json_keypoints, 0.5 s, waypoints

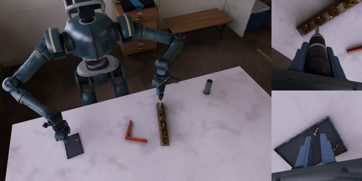R 431 -293 37, 1 0 -100, -97 22 -1, 16. L 405 307 213, -3 -2 -100, 50 -87 0, 33. Base. Camera 1198 -37 1123, -67 17 -72, 29 96 -5
{"right": {"points": [430.1, -293.1, 157.2, 448.2, -296.8, 37.3, 413.5, -288.8, 37.1]}, "left": {"points": [408.9, 309.9, 333.1, 418.5, 284.5, 213.3, 392.0, 330.4, 213.2]}, "base": [0.0, 0.0, 0.000]}

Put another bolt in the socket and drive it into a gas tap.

{"right": {"points": [429.9, -293.2, 157.3, 448.1, -296.9, 37.4, 413.4, -288.9, 37.2]}, "left": {"points": [408.8, 309.6, 320.5, 410.3, 298.4, 200.7, 400.3, 315.7, 200.6]}, "base": [0.0, 0.3, 0.000]}
